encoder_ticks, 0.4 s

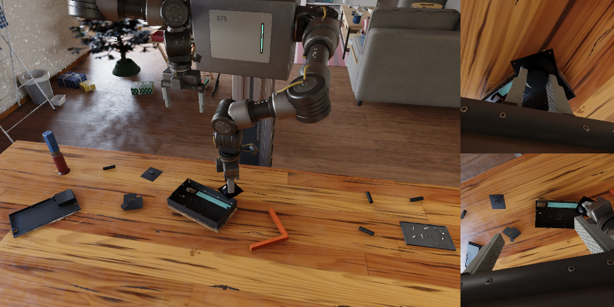R joints 110 19 -94 135 -78 16 -152, 368 -124 356, 0 0 -100, 1 100 0, 110. L joints 80 6 -109 95 -71 -11 112, 447 51 112, -1 0 -100, 92 40 0, 31. Torso joints 825. Base. Camera 1221 291 892, -75 -23 -62, -28 96 -2
3305,2262,984,3586,1158,2228,316,110,2961,2115,813,3129,1236,1922,3324,31,825,0,0,2048

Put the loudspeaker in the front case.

3304,2261,983,3586,1158,2227,317,110,2958,1960,801,2881,1255,1999,3473,21,825,0,0,2048
